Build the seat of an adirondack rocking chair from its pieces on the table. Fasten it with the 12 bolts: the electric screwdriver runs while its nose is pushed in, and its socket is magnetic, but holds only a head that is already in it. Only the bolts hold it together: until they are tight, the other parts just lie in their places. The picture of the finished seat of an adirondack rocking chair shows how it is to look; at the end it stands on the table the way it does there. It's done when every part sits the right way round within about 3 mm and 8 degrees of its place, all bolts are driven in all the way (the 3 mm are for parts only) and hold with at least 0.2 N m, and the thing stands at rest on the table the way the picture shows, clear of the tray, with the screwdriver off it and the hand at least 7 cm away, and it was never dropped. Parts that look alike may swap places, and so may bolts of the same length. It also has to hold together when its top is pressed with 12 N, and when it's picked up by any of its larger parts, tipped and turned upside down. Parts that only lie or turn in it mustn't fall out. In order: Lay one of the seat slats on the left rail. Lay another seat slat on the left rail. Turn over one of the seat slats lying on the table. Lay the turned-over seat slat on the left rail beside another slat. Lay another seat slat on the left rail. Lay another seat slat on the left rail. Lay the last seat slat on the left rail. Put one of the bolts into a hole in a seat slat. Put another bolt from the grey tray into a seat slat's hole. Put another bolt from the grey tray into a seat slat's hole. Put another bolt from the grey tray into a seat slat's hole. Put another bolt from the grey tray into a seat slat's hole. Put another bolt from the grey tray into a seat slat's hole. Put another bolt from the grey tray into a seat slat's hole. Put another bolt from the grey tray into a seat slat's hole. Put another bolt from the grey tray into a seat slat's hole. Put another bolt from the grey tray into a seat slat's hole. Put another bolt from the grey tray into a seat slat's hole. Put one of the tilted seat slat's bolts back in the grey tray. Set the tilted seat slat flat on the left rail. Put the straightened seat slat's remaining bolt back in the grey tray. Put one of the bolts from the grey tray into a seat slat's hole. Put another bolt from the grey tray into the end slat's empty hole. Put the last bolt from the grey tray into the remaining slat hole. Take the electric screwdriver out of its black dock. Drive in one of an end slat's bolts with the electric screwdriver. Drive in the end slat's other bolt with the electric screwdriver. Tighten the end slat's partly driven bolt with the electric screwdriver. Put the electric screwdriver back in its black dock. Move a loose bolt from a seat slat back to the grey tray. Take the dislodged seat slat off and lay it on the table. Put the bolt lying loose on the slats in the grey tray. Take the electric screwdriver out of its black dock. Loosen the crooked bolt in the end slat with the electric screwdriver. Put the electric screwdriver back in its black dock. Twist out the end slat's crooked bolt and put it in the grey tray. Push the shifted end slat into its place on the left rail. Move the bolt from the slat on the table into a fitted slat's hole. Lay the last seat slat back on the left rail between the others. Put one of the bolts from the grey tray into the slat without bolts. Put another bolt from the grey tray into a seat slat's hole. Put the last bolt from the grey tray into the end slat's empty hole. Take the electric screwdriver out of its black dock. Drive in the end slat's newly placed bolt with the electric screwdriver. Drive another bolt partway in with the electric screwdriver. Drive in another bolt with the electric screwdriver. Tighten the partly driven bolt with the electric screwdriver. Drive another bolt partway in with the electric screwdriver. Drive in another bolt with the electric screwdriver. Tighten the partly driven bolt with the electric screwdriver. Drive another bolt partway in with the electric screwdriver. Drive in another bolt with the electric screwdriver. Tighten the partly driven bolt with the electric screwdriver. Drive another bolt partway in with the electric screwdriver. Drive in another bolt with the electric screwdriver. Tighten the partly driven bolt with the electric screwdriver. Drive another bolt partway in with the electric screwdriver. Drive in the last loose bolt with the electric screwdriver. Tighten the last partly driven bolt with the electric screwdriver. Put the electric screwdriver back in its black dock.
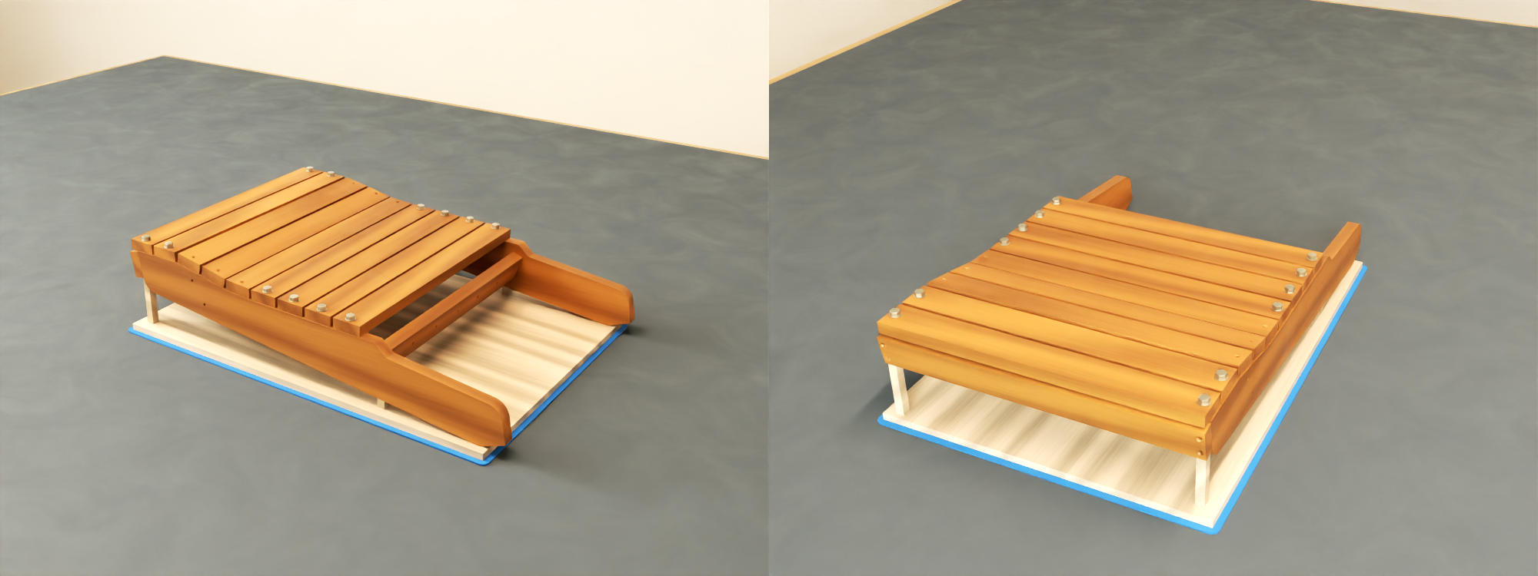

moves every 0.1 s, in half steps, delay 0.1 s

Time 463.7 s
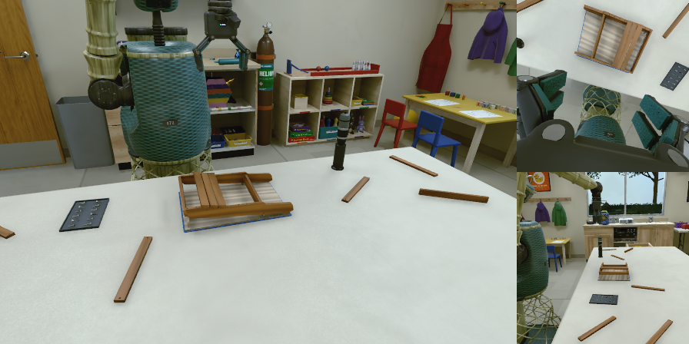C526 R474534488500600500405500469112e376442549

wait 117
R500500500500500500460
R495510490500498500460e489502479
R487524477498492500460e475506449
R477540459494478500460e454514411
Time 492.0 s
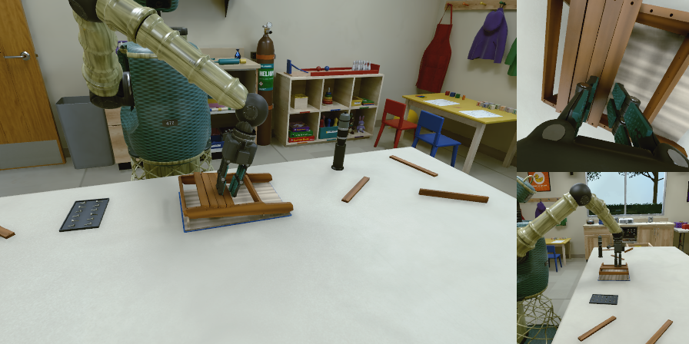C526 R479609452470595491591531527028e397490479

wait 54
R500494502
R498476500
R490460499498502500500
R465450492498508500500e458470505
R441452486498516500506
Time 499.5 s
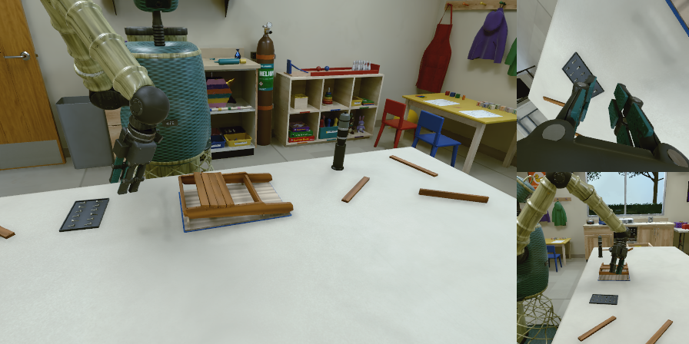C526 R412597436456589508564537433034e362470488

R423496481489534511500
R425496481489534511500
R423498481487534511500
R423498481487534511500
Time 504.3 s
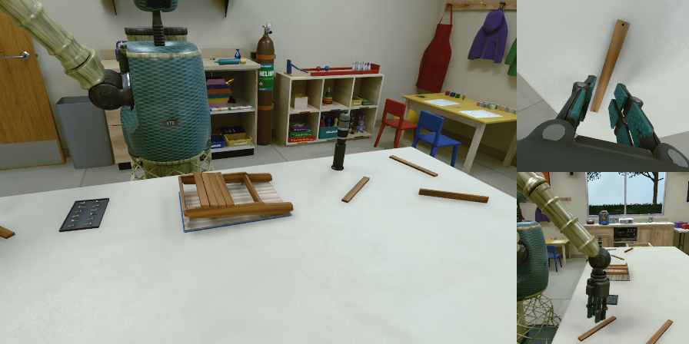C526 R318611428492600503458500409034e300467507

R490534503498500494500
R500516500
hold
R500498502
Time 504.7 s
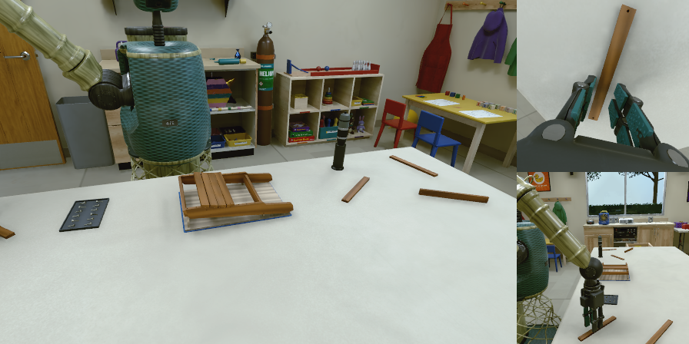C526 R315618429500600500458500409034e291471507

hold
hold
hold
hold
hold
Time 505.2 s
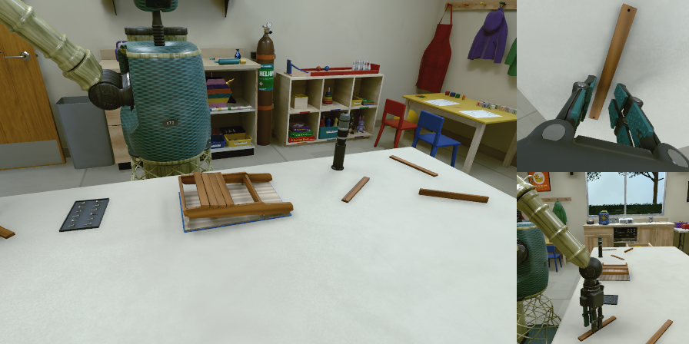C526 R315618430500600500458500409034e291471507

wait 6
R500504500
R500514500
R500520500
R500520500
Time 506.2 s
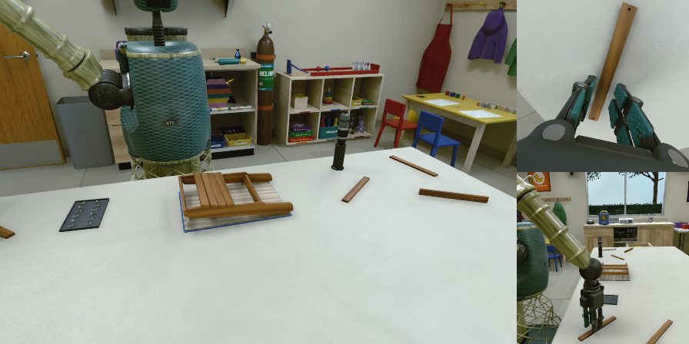C526 R315619430500600500458500409034e291472506

R502514500e496508492
R502508502
R500504502
hold
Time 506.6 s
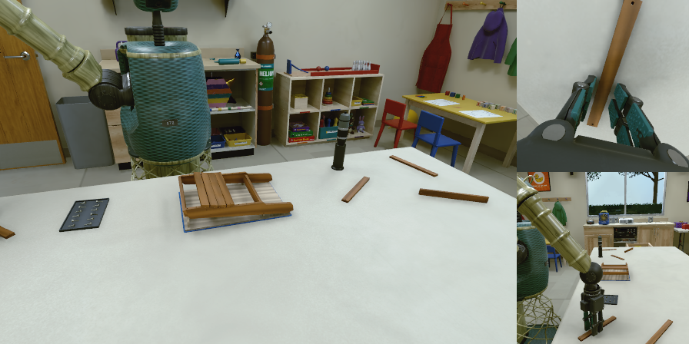C526 R315622430500600500458500409034e291473504

R500500500500500500483
hold
hold
R502498500
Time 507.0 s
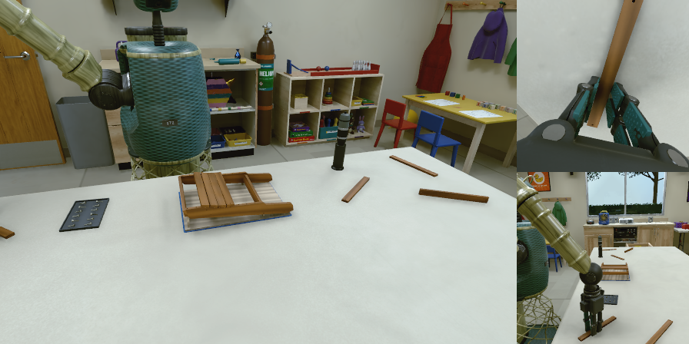C526 R314623430500600500458500409020e291474504

hold
R500498502500500500495
hold
hold
R502500500
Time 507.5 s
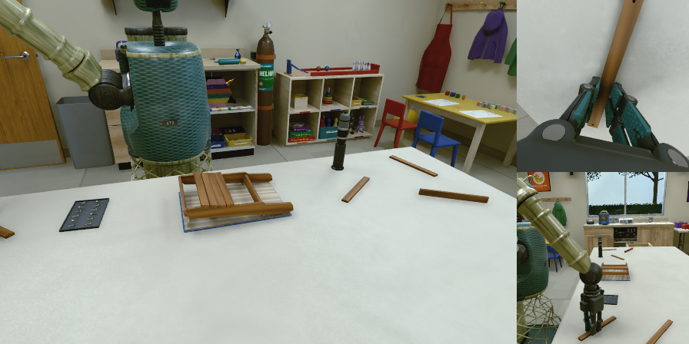C526 R314623430500600500458500409021e290474504

hold
hold
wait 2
R500490500
R502472502
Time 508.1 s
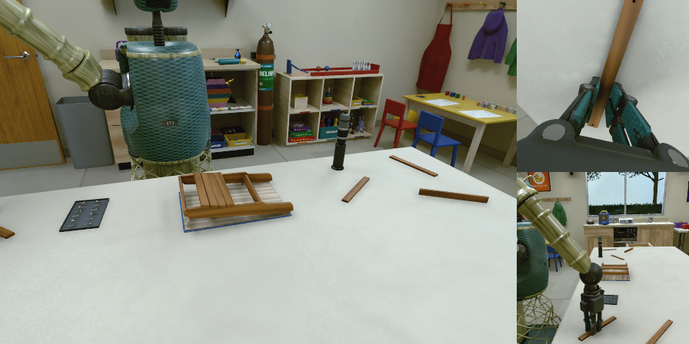C526 R315623430500600500458500409021e291474504

R512452503
R537438508500504500500
R563440512502508498500
R585458519502514496500
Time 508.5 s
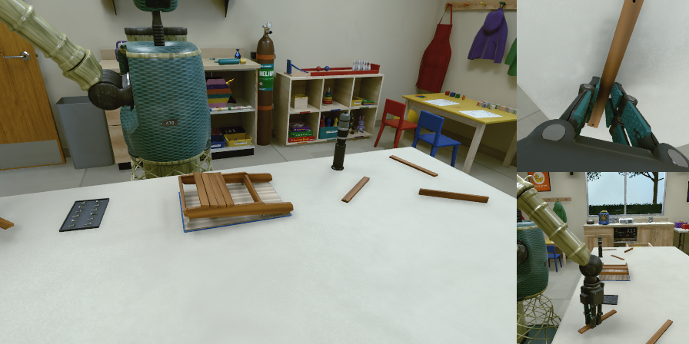C526 R318614430500600500457500410021e292469509

R598476522502518494500e544476501
R604484522504518494500
R606486523503520492500
R606486523503520492500
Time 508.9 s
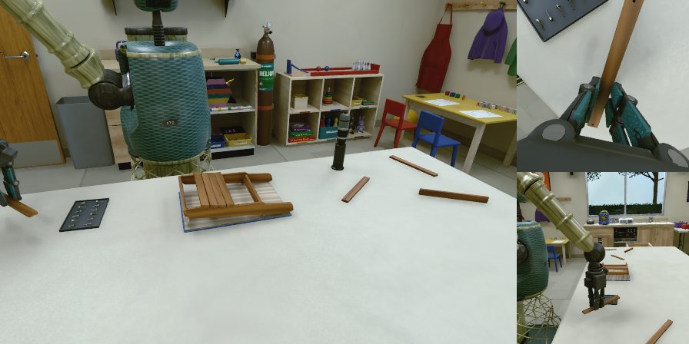C526 R338607434503600501447503415021e303463511

R606486523503520492500
R606488522503520492500
R604490522503520492500
R604488524505520492500
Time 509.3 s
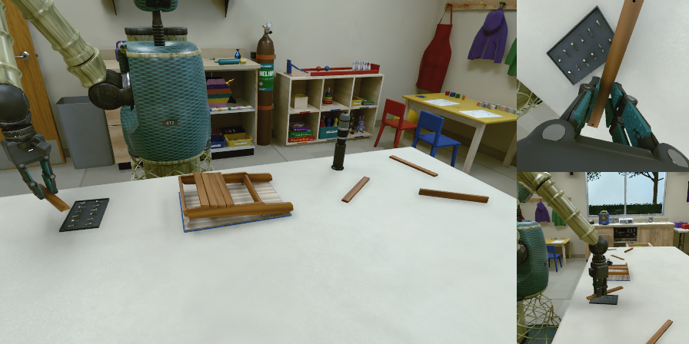C526 R360604439508600503435507425021e316458509

R606486525505520492500
R606486523505520492500
R606488523505520492500
R604488524505520492500e546496495
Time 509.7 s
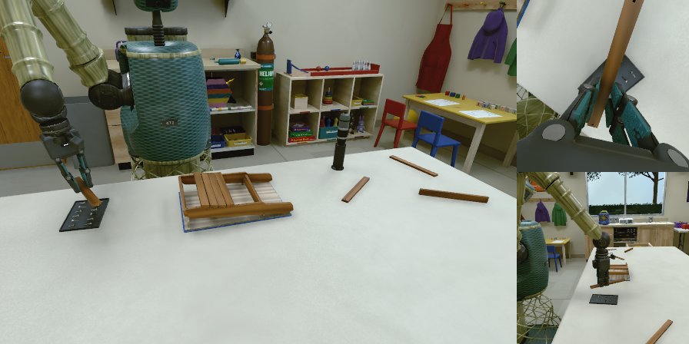C526 R383602444513599504425513435021e329456509

R604488524505520492500
R606488522505520492500
R608488521506520494500
R608486521506520494500
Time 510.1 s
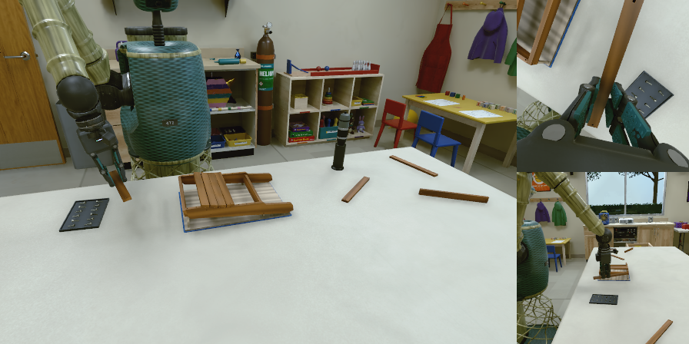C526 R405599449518598506417519448021e342454508

R605486520505520492500
R604486522507520492500
R604488522508520494500
R606488522506518494500
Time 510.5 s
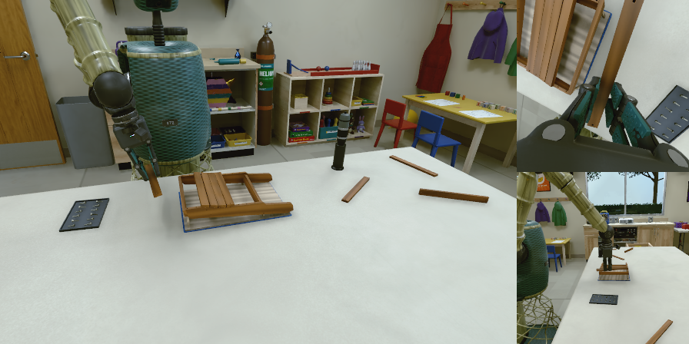C526 R427596454523597507411524462021e355454509

R596502522506514494500
R575526515504508496500
R549542509502504496500
R522544503
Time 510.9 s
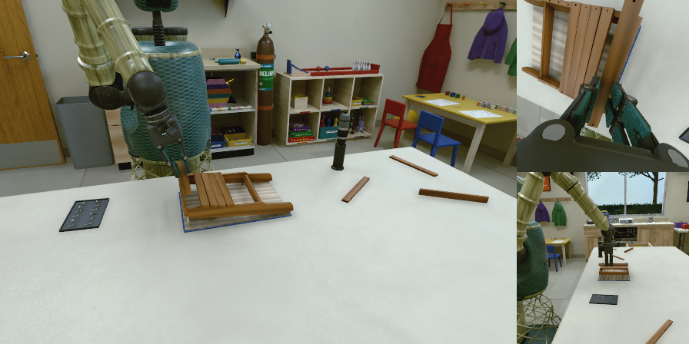C526 R446596458526596508408528472021e369456508

R504530500
hold
R500502500
hold
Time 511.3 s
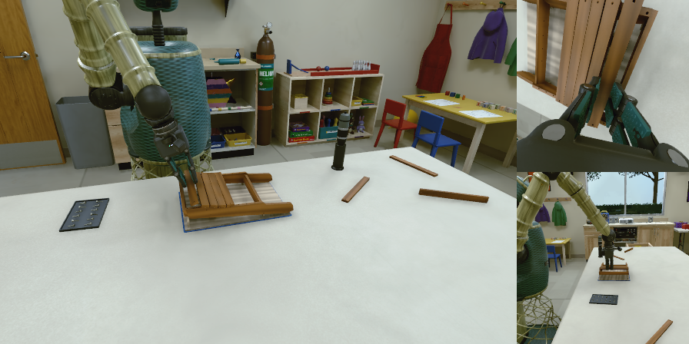C526 R450604458528596508408529473021e372459504

hold
hold
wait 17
R502506502502500494500
R502512502503500488500
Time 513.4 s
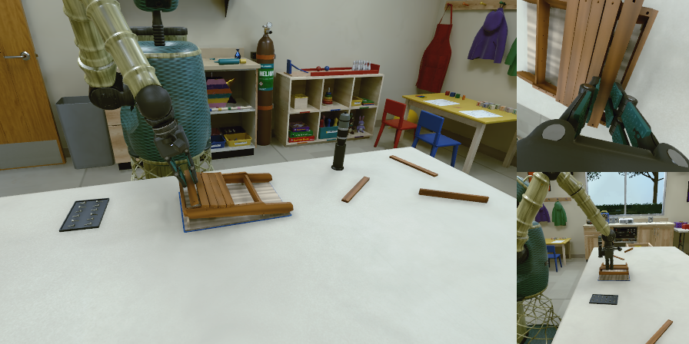C526 R450604458528596508408529473021e372459504

R500510500503502490500
R500504500
hold
hold
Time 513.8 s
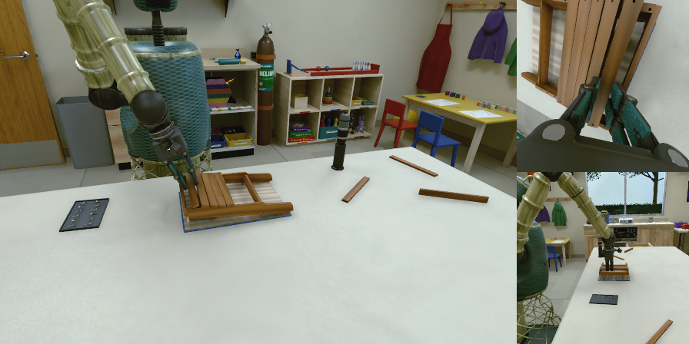C526 R450606459534594510410535474021e366461499

R500502498
hold
hold
hold
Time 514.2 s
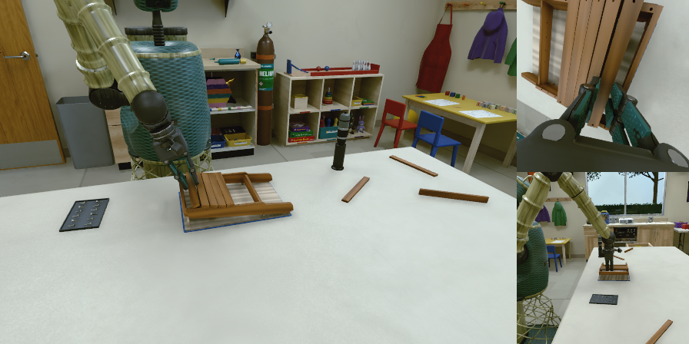C526 R450606459534594510410535474021e366461499

hold
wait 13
R500502502498500498500
hold
R500502502500500498504
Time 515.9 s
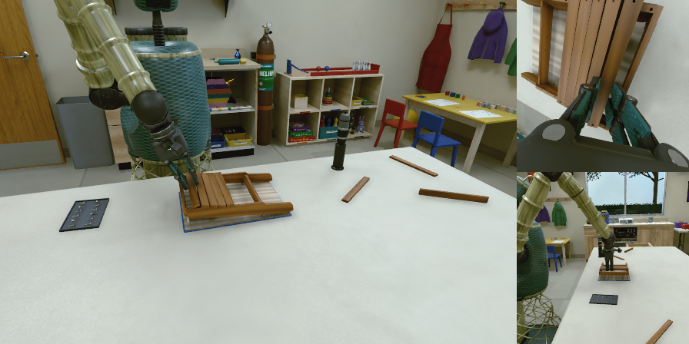C526 R450606459534594510410535474021e366461499

hold
hold
hold
hold
hold
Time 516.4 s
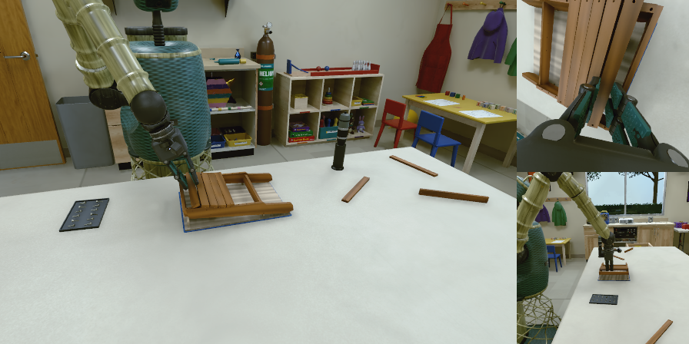C526 R450606459535593509410536474020e365462498

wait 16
R502502500500500500514
R502502500500500500507
hold
hold
hold
